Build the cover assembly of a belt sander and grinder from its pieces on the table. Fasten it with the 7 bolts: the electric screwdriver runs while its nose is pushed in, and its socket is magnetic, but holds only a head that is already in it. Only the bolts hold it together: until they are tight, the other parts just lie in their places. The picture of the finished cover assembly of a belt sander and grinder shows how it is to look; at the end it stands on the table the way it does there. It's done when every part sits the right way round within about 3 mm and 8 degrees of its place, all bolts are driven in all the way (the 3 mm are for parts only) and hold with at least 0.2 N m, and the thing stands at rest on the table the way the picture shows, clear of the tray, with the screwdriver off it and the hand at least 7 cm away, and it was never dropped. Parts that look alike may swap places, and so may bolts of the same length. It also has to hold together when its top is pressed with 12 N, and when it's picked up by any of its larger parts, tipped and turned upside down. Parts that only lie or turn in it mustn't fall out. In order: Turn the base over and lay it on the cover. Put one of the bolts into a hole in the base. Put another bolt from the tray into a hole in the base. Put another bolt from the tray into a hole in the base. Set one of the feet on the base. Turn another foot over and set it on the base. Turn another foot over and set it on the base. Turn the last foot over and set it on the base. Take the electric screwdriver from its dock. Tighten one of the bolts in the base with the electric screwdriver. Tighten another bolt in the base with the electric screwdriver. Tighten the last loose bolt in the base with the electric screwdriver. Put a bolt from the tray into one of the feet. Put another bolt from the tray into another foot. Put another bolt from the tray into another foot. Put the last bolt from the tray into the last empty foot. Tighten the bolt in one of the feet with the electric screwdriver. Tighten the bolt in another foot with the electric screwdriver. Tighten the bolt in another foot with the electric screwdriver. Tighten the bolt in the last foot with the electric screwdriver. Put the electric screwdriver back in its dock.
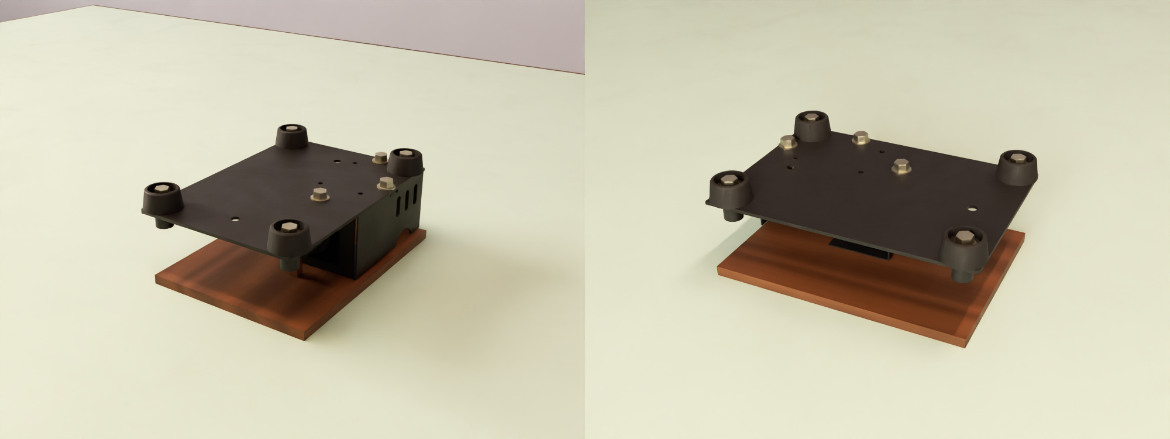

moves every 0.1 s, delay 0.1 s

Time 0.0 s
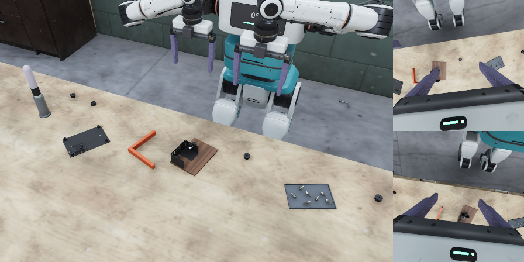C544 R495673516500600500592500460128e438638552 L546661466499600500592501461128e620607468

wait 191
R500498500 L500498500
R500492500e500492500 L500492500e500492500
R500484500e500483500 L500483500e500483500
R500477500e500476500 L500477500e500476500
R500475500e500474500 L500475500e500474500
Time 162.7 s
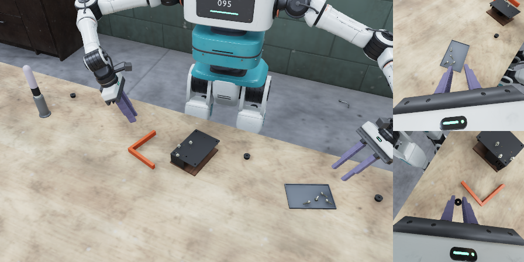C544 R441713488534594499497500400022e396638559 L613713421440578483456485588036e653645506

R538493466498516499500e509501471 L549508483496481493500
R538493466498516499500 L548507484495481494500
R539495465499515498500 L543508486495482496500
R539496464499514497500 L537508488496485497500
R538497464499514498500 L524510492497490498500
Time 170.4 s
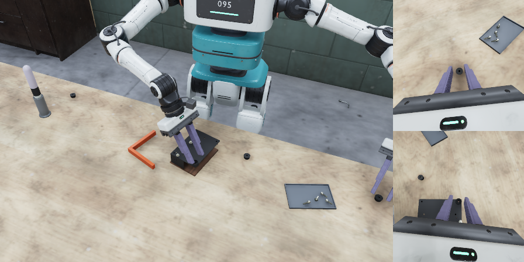C544 R497710438538589473430508429036e427646515 L643726409465582455421500561036e655645510

R491485514513525479500 L499507500
R489485513514525478500
R488485514516524479500
R488483514517523479500
R488483514518522478500
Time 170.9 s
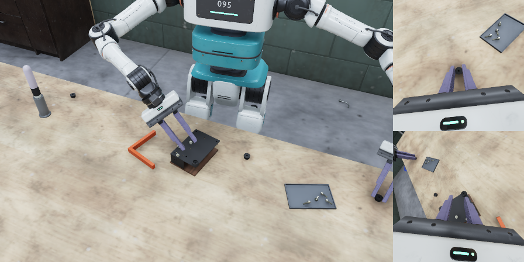C544 R492702446558577473419552474036e415649527 L643729409465582455421500561023e655647509

R488484514519521478500
R489483513520519479500
R489482513521518479500
R488483514523518478500
R488483514524517478500
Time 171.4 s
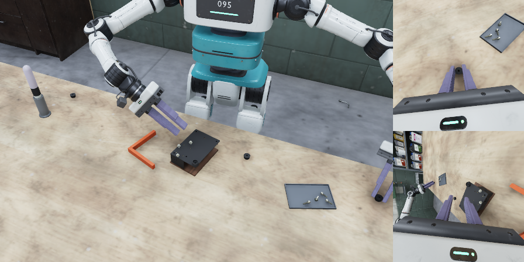C544 R485692453575560473446580527036e407651540 L643729409465582455421500561023e655647509

R488483513523514480500
R489484511522512481500
R491487510518509485500
R493491507513506489500
R496495504507503494500
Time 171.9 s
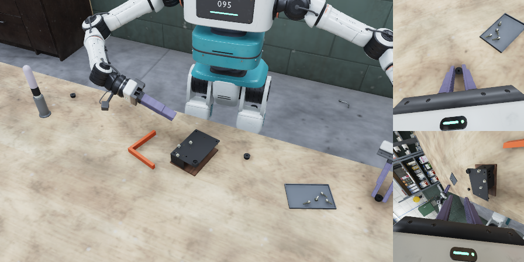C544 R479684459586543473484573567036e403652549 L643729409465582455421500561023e655647509

R499498502
hold
R500500500500500500500
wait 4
L500496500
L500489501
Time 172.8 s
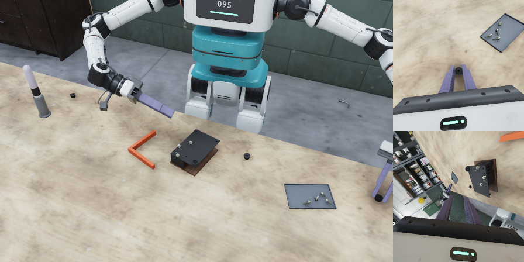C544 R479683460587541473488571570036e402652551 L643729409465582455421500561023e655647509

L494483503502498502500
L483482506506494506500
L471484511511489511500
L460487516515484515500
L453489519517481517500
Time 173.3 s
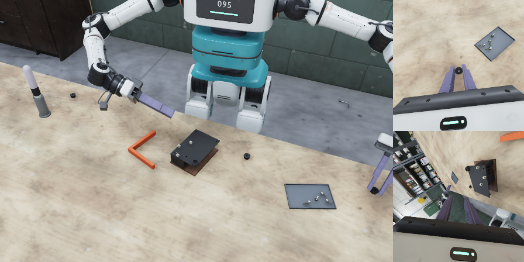C544 R479683460587541473488571570036e402652551 L636721412462582458416488553023e657640511

L451489519519481517500
L451487519520481516500
L452486519521481515500
L453487520522481515500
L452487520522481514500
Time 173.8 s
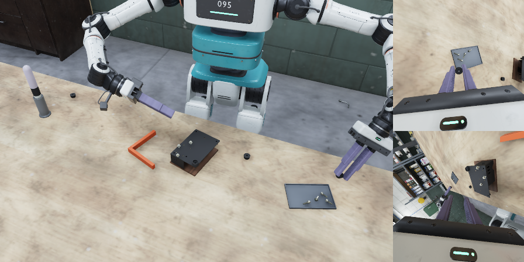C544 R479683460587541474488571570036e402652551 L610714422450582471414451510023e658636511

L451487520522481513500
L452486519523482512500
L452487518524482512500
L452487517524482511500
L452487517525482510500
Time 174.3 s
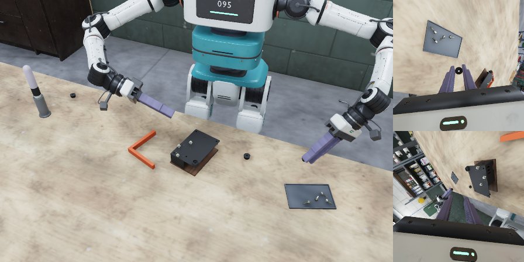C544 R479683460587541473488571570036e402652551 L587708432439578484430439463023e656639509

L452486518525483509500
L452486518526483509500
L452486519526483508500
L452486519527484507500
L452486518527485507500
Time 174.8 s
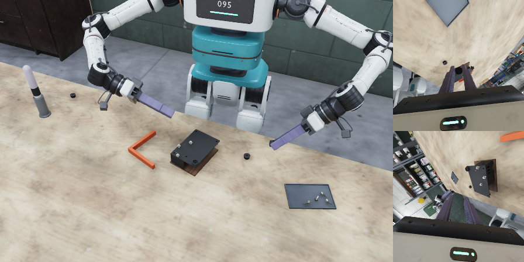C544 R479683460587541473488571570036e402652551 L558700443428570499463461416023e651647503

R504500501 L452486518528485506500
R511500502 L452485519528486505500
R517500503 L453485519528487505500
R520500504 L453485519529487504500
R521501504 L453485519529487503500
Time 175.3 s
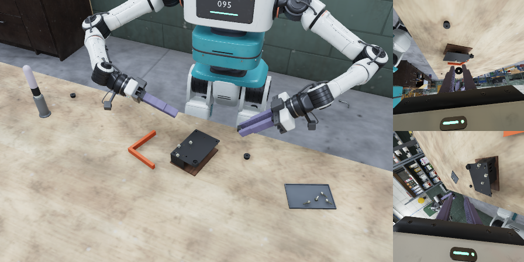C544 R483683461587541474488571570036e402652551 L531692453420559512491508401023e642655494

R519501503 L454487519529488503500
R514500502 L457488518529489502500
L460488516527491501500
R501500501 L466490513523493501500
L475493510516495501500e487501492
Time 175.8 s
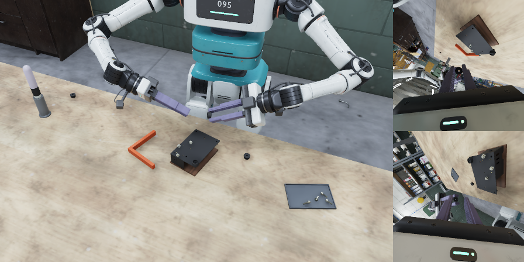C544 R491683462587541474488571570036e403653549 L507685463414545523509558419023e629662486

R500500500 L485496506510496501500e495494493
L494498503504498500500
hold
hold
hold
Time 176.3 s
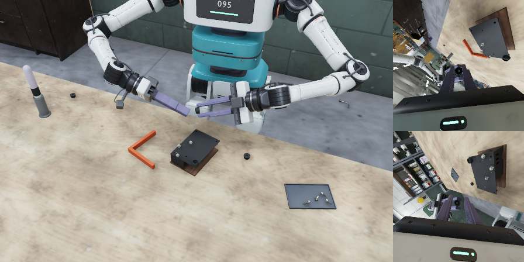C544 R491683462587541473488571570036e403653549 L500683466412541525513571431023e625661483

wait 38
R503500500
R508500500
R511500500
R512500501
R511500501500500499500
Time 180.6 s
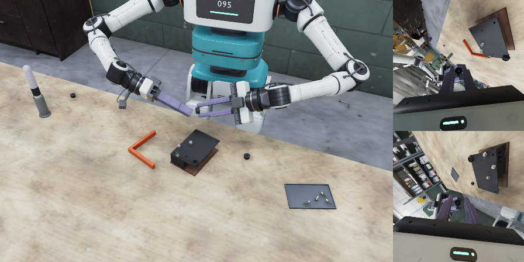C544 R494683462587541473488571570036e404653548 L500683466412541526513571430023e625661483

R509500501
R506501501
hold
hold
R500500500500500500464
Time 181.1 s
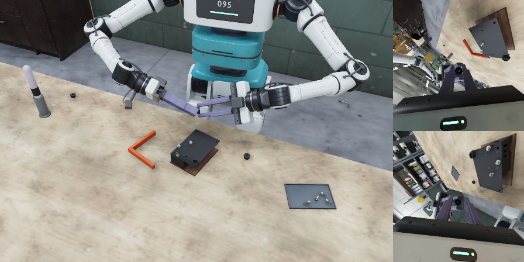C544 R498683463588540473489571570036e404654547 L500683466412541526513571430023e625661483

hold
hold
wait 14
L500499500500500500515
L500499500500500500513
hold
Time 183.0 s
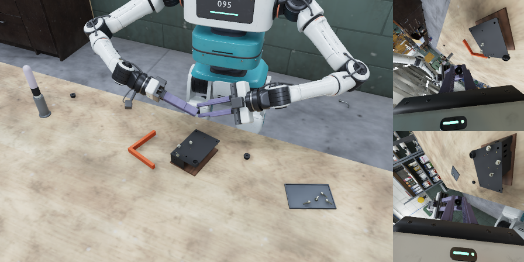C544 R498683463588540473489571570021e404654547 L500683466412541526513571430023e625661483

hold
hold
hold
R498499500 L502501500
R492500499 L510501501
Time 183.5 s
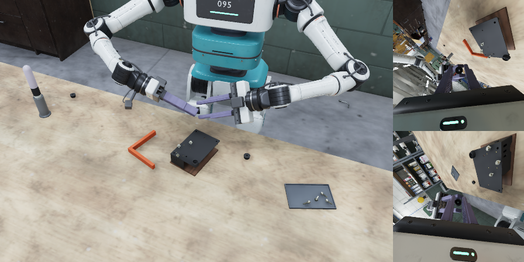C544 R498683463588540474489571570021e404654547 L500683466412541526513571430036e625661483

R486501498497499502500 L520500502
R487504499490495506500 L529500500
R491508501484491511500 L535499496
R496512503478488515500 L538498484
R498513504474485517500 L540496474
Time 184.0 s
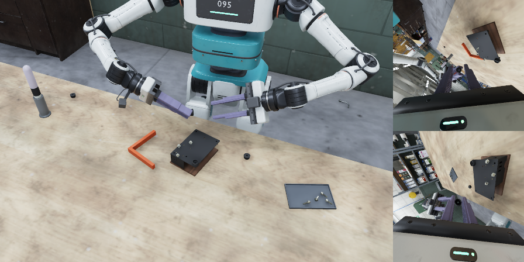C544 R492686463585546474474580555021e404653548 L514683465412541525513571430036e634658488

R498514504474484517500 L541496469
R498514504475483517500e499496498 L540497468
R498514505475481517500 L538497470
R497513505476481517500 L534497475
R497513505477480517500 L525497482
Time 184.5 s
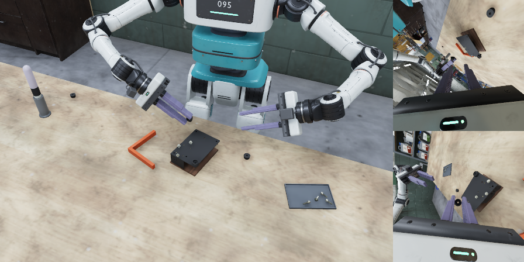C544 R491693465576559475439579499021e403652548 L535681448412541525512571430036e640654491

R496513505477479517500 L515499489
R497513505478478517500 L506500494
R497513505479477517500
R497513504479477516500 L500500500
R497514505480476516500
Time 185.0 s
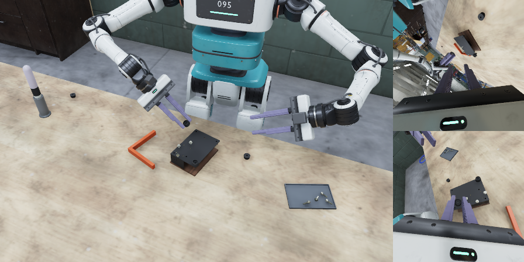C544 R489700468565572476430545444021e404652546 L541680444412541526513571430036e640652490

R497514506481475517500
R498512505483476516500
R499512505486479513500
R500512504490484510500
R503513504495491505500
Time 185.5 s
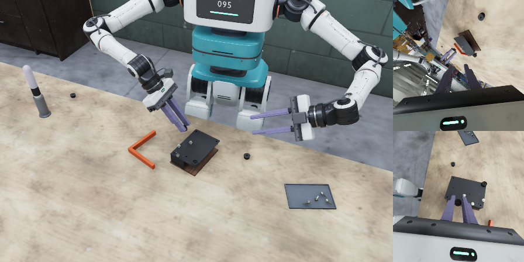C544 R488708470554581478456505410021e405652544 L541680444412541525513571430036e640652491

R504512504498497502500
R502507502
hold
hold
R500500500
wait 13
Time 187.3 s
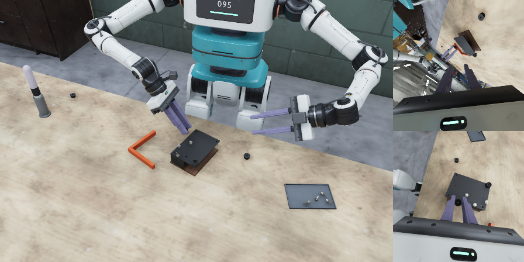C544 R489711472552582478460500408021e406653544 L541680444412541525513571430036e640652491

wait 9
R502500501
R508500505
R515501509
R521501512
R521502512
R514506509
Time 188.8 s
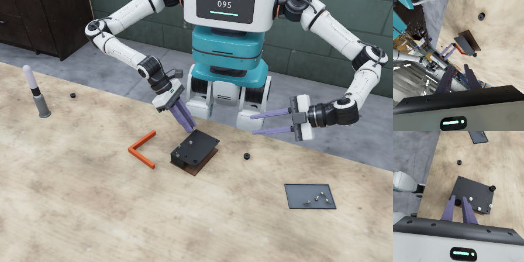C544 R495712475552582478460500408021e407654543 L541680444412541525513571430036e640652491

R507508505
R503507502e501500500
R501505500
R499503500
R499503501
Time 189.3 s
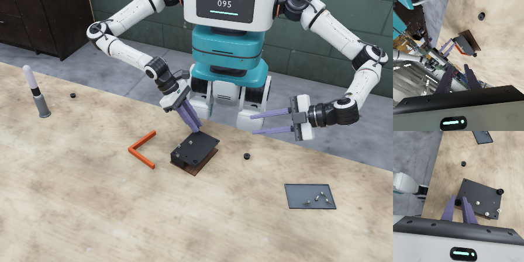C544 R499715477552582478460500408021e408656542 L541680444412541525513571430036e640652491

R500502500
hold
R500502500
R500502500500500500514
R500501500500500500508
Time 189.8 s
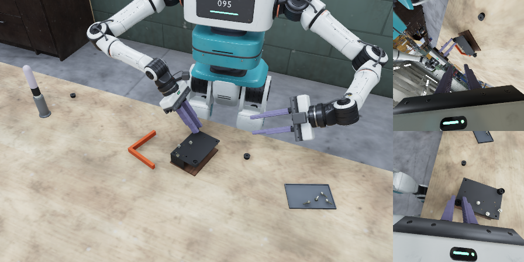C544 R499716477552582478460500408021e408656542 L541680444412541525513571430036e640652491

R500500500
hold
hold
hold
hold
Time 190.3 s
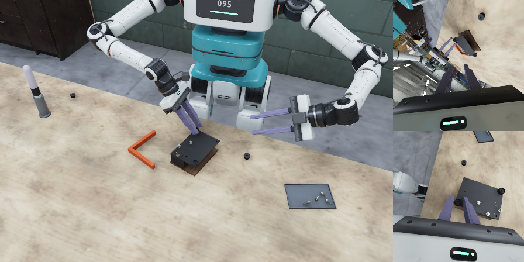C544 R499716478552582478460500408029e408656542 L541680444412541525513571430036e640652491

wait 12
R500495500 L500502501497501501500
R500488500500500500507 L500504501491504501500
R499485500503505498500 L500507502483507502500
R498486500508511494500 L500509503475510503500
R497489500513519491500 L501512504469513503500
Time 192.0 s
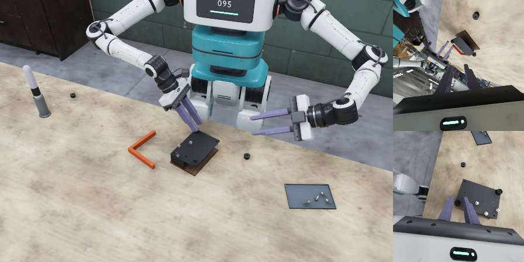C544 R499712478553582478458502409035e407655542 L541682445413543525507561421036e640653491

R496491500517525488500 L500513505466515503500
R496491501519528487500 L500514505466516503500
R496491501521529486500 L500513505466517502500
R496491502522529486500 L500514504466518502500e502507505
R496491502522528486500e494497510 L501514504467519502500
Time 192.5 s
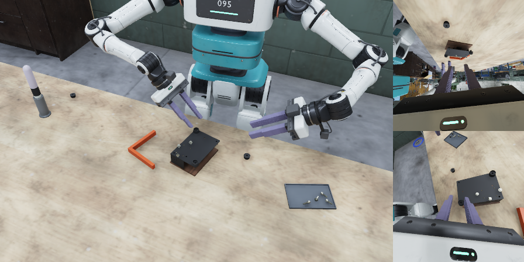C544 R497706478560577477428539443036e405655548 L541689447417552519479503402036e642654494

R496490501522527486500 L501514504467520501500
R495491501523527486500 L501513504467520501500
R495492501524526486500 L501513505468520501500
R495491500524526486500 L501513504468521500500
R496490500525525486500 L501513503468522499500
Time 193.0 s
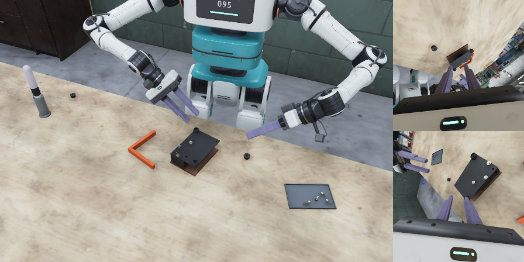C544 R495702478567570476429570507036e402654553 L542696450422561514448448432036e644656497

R495491501525524486500 L501514504469522499500
R495491501525524486500 L501514504469523499500
R495490501526524486500 L501514505470523498500
R495491502527523485500 L501513504470524498500
R495492501527523485500 L501513504471525497500
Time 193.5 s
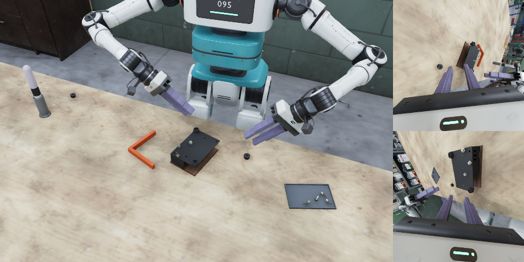C544 R492696479573563475466566567036e400652558 L542704452428569507431428498036e645657499

R496491501528522485500 L501513504472525497500
R496490501528521485500 L500513504472525497500
R496491501528520486500 L501514504472526496500
R495491501529520486500 L501514504472527495500
R495491501529519485500 L501513503473527495500
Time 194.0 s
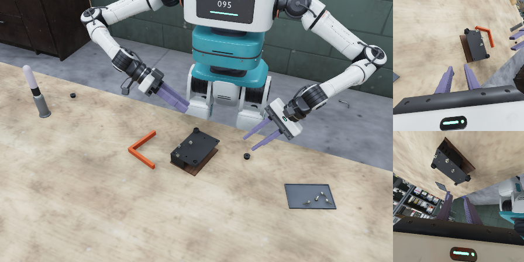C544 R489691479579555474515524596036e399650562 L543711454435576501442450565036e645658500

R495491501529519485500 L501513504474527494500
R496491501530518485500 L501512505476526494500
R496490501531517485500 L500512504479523495500
R496491501530516486500 L500513503486516496500
R495492500527515487500 L500516502494507498500
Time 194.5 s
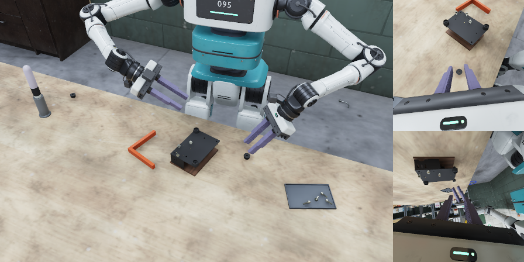C544 R487687480584547474544469584036e397647565 L543717456441581494477490597036e645659501

R496493500522511489500 L501512501498502499500
R497495500516507492500 L501505500
R498498500509504495500
L500500500
R500500501
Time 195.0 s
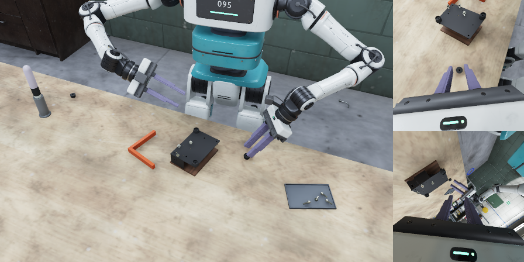C544 R485683480587541474548430552036e397646566 L543723456443582493488500599036e645660501

hold
hold
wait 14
L498503500
L495507500
L495510499
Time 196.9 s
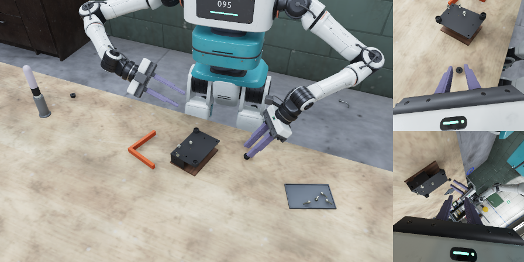C544 R485683480588541474548429552036e397646567 L543723456443582493488500599036e644660501

L497510499
L500510499
L500509500
L500506501
hold
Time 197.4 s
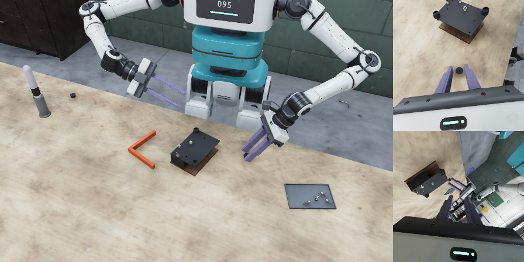C544 R485683480588541474548429552036e397646567 L541728456443582493488500599036e643663501

hold
L500500500500500500464
hold
hold
hold
hold
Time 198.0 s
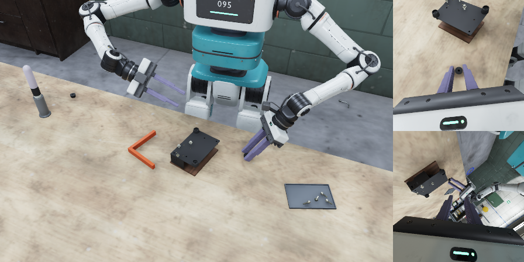C544 R485683480588541474548429552036e397646567 L541729456443582493488500599023e643664501

hold
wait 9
L500494500
L500486500501499500500
L495480500505495502500
L489478502510491505500
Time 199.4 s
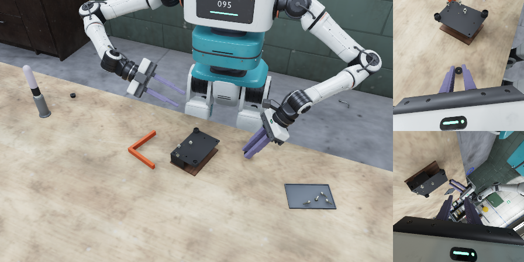C544 R485683480588541474548429552036e397646567 L541725456443582493486499599022e643663501

L482477503517485507500
L477477504523480508500
L475477504526479508500
L475478504527479508500
L475477504528479508500
